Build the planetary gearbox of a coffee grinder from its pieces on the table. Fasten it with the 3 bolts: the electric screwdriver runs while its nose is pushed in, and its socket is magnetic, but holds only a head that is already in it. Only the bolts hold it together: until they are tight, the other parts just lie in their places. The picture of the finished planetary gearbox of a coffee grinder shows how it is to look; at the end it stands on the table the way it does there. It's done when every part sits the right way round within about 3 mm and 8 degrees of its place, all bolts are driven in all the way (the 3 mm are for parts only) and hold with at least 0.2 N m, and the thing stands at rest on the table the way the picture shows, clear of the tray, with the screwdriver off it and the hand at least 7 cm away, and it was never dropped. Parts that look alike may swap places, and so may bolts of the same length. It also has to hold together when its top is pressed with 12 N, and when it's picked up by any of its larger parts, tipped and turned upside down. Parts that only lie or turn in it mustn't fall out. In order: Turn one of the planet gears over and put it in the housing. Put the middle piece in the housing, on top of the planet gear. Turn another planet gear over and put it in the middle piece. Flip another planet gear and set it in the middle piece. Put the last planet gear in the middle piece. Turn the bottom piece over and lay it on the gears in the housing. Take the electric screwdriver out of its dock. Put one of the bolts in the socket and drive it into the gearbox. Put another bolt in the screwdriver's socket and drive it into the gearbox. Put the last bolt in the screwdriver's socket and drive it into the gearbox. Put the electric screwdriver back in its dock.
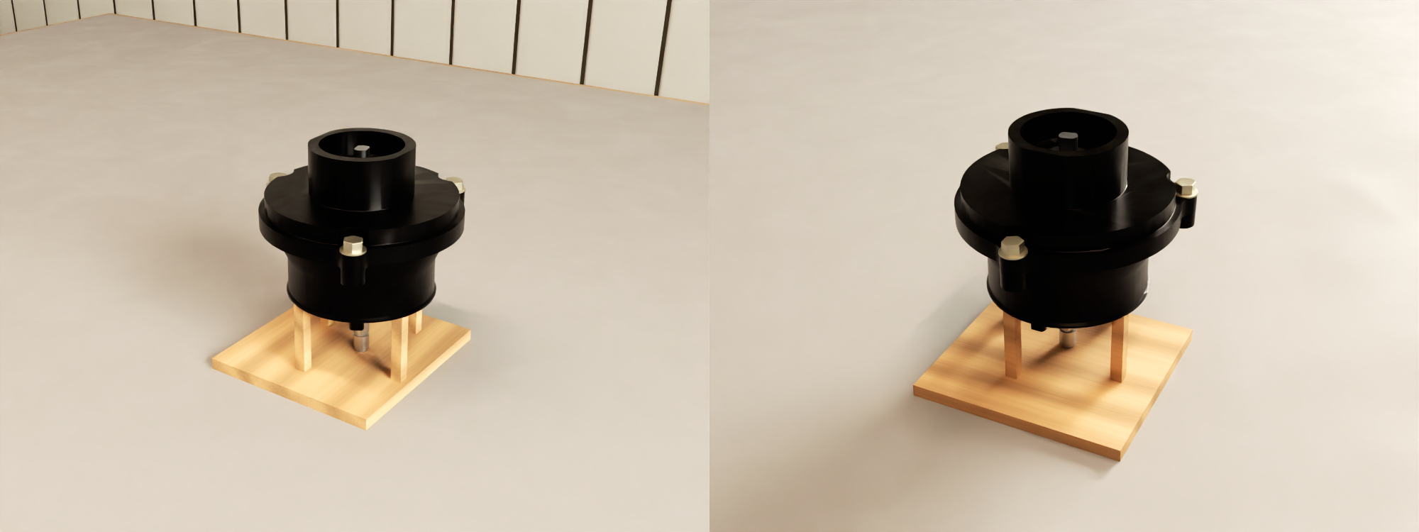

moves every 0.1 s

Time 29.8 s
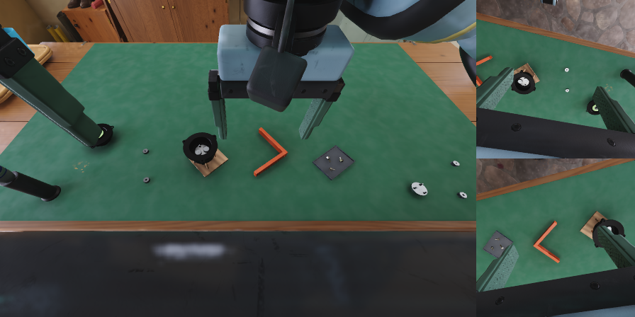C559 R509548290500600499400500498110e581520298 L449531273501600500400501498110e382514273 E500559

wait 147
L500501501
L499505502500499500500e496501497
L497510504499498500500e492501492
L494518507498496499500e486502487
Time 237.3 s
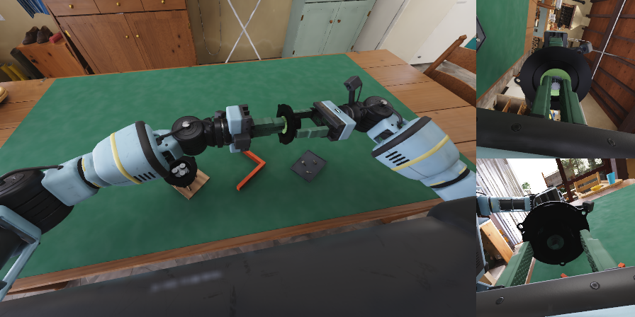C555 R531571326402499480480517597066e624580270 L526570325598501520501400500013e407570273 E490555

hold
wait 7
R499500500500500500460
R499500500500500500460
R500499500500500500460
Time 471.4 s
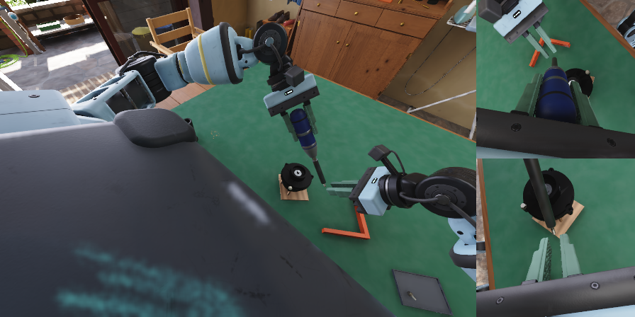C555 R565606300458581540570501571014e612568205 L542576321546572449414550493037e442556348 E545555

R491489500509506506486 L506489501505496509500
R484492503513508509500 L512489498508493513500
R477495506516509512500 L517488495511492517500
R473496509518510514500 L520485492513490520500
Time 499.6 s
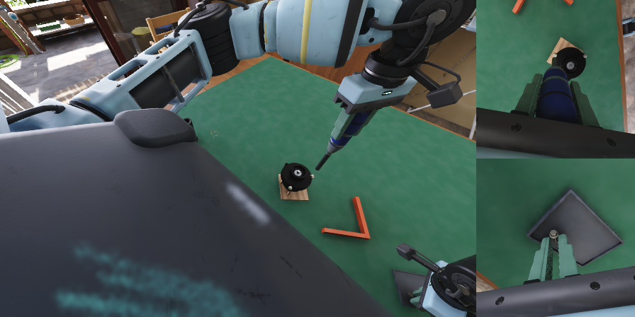C555 R614638239518596481570501571010e617568174 L560570316502600494404500472037e487531340 E545555

R500504500
R500500500
hold
hold
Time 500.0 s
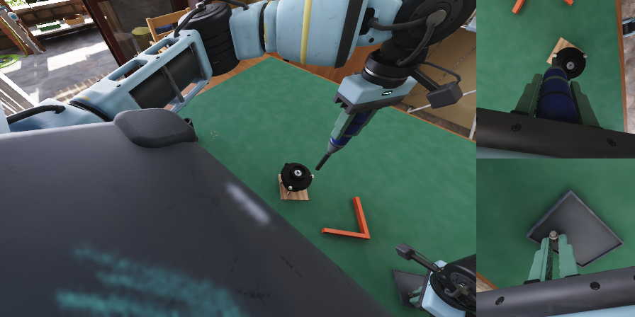C555 R614638239518596481570501571010e617568175 L560570316502600494404500472037e487531340 E545555

hold
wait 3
R500500499500500500490
hold
hold
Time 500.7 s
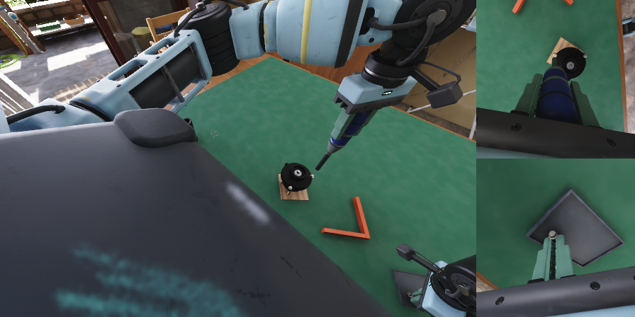C555 R614638238518596481570501571004e617568174 L560570316502600494404500472037e487531340 E545555

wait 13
R500499500
R500496500
R500492501
R498487503
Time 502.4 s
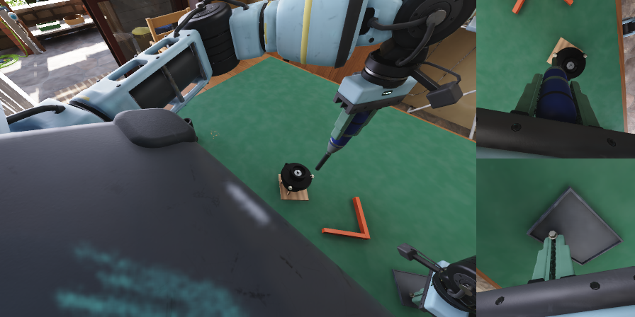C555 R614636239518596481570501571004e617568174 L560570316502600494404500472037e487531340 E545555

R495483506501500501500
R490480513503500503500
R485479521504500504500
R478481528505500506500
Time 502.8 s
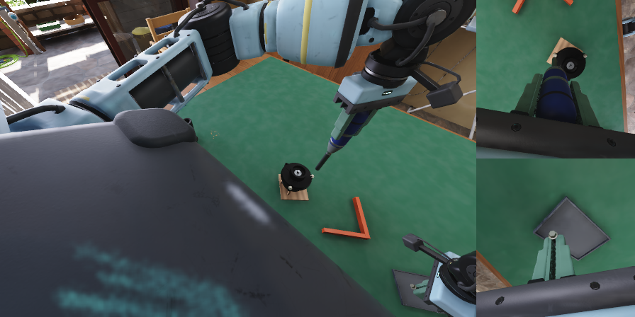C555 R610628244515598484570501571004e618566177 L560570316502600494404500472037e487531340 E545555

R473483533507500507500
R472485535508500507500 L499498500
R473486535508500507500 L498497500499501498500
R473485536507500508500 L494495502496503495500
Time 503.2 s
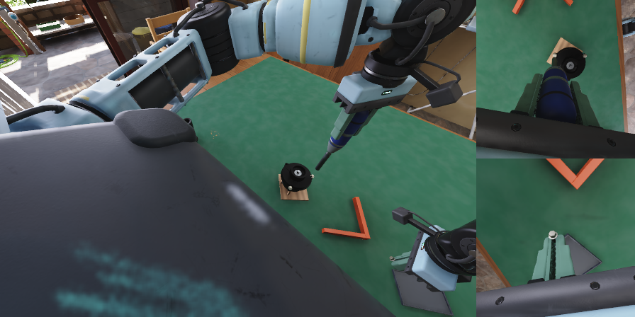C555 R598621259504600495570501571004e617567187 L560569316503600494404501472037e486532340 E545555

R471484537507500508500 L489494504493505492500
R471485537508500507500 L483492507490507488500
R471486536508500507500 L478492509487510485500
R472486537508500508500 L474496511485511481500
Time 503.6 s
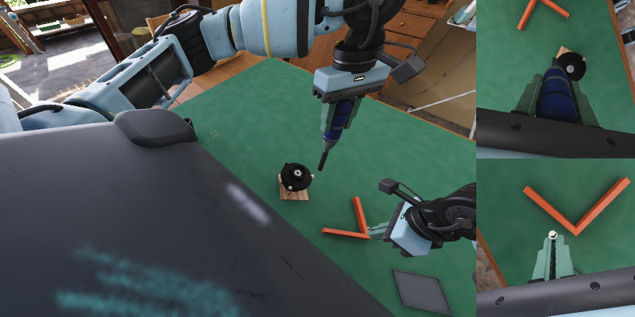C555 R585614275492600506570501572004e614569199 L553566319519596478403515482037e471537346 E545555

R473487537508500508500 L473502510485511480500
R473488537508500507500 L475509509486511480500
R473490534507500507500 L480513506488510481500
R476495529506500506500 L487517502491507484500
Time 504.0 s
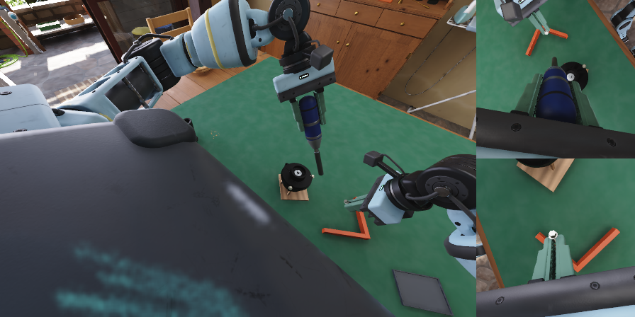C555 R573609291481597517570502572004e609570210 L542570322541580455409542492037e447550349 E545555

R481501523505500504500 L495518498493504489500
R487507516504500503500 L501517495496503494500
R492510509 L504513495
R495509504 L504508495
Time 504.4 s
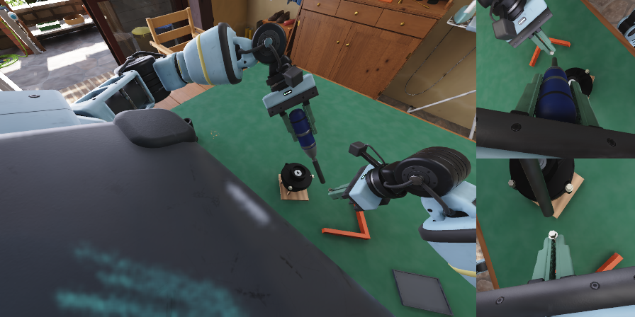C555 R566611298476595521570501572004e606573215 L542577321547572449414551493037e441557347 E545555

R498507502 L503504496
L501501498499500499500
hold
hold
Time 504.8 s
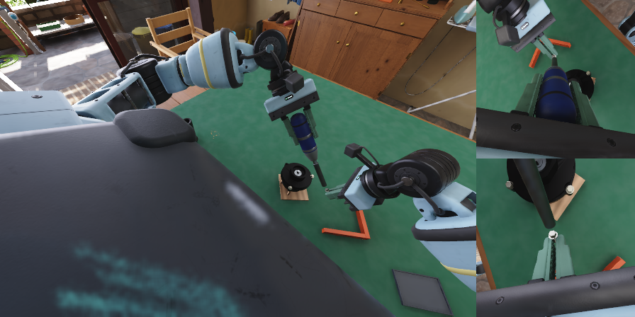C555 R566613299476595522570501572004e605574215 L543579320547571448415551493037e442558347 E545555

hold
hold
hold
hold
hold
hold
hold
hold
hold
hold
hold
hold
R499500500
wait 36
R499499501
R498498502
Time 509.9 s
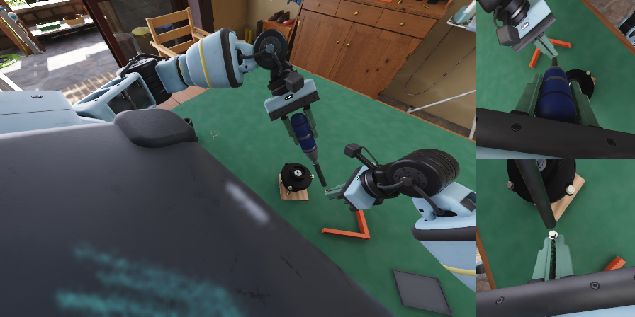C555 R565613299476595522570501572004e605574216 L543579320547571448415551493037e442558347 E545555

R497498503
R497497503
R498497502
R498497502
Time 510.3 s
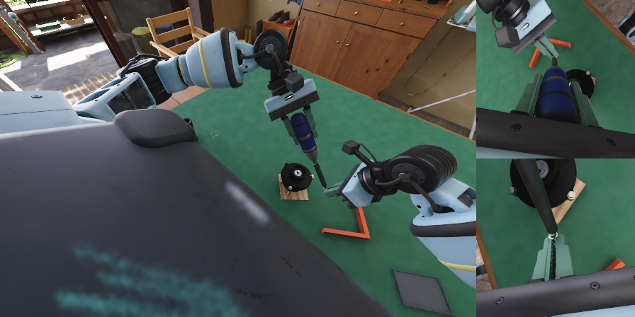C555 R564612300476595522570501572004e604573217 L543579320547571448415551493037e442558347 E545555

R498497503
R498497503
R498497502
R500499499
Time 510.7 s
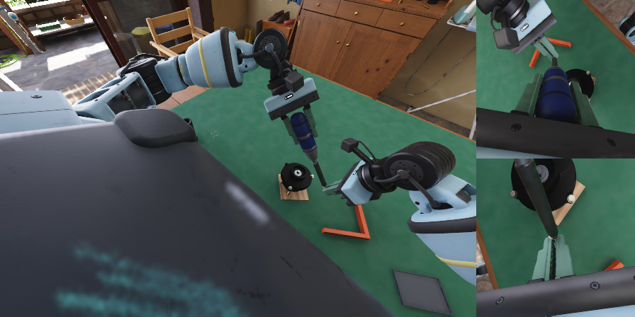C555 R564611301477595521570501572004e604573218 L542578320547571448415551493037e442558347 E545555

hold
hold
L500499500
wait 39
R500500501
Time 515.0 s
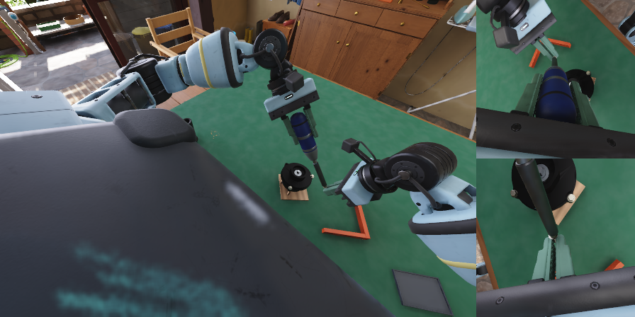C555 R564611301476595521570501572004e604573218 L542579320547571448415551493037e442558347 E545555

hold
R500501501
hold
R499500500
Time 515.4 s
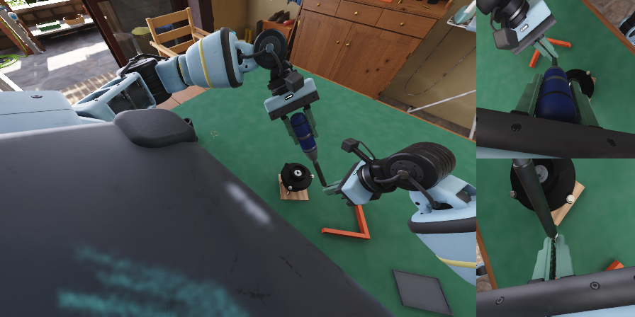C555 R564611301476595522570501572004e604573218 L543579320547571448415551493037e442558347 E545555

R499499501
R499498502
R498497502
R498496502
